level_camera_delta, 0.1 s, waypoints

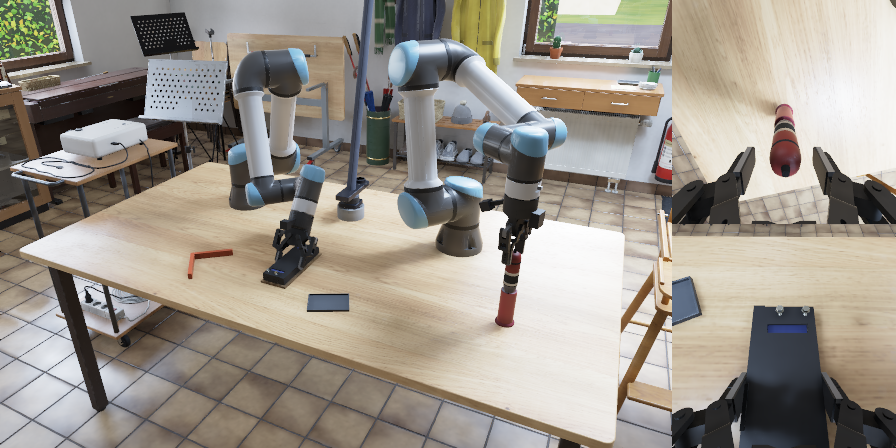R -156 787 1365, -27 82 -51, -89 0 46, 72. L 411 613 1089, 0 100 0, 67 0 74, 62. Camera 819, -1 44 90, 100 2 0

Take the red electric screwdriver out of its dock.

R500501500500501500489 L501511500501499500500
